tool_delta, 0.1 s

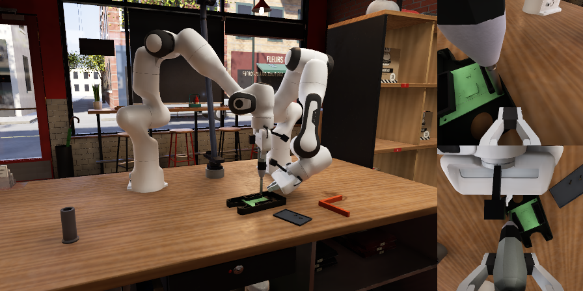R 176 258 1175, 0 100 0, 4 0 -100, 33. L 219 410 1196, -86 51 -3, -3 0 100, 0. Camera 451, 0 18 98, 100 0 0

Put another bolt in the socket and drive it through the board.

R500500503500500500467 L498501502500500500500
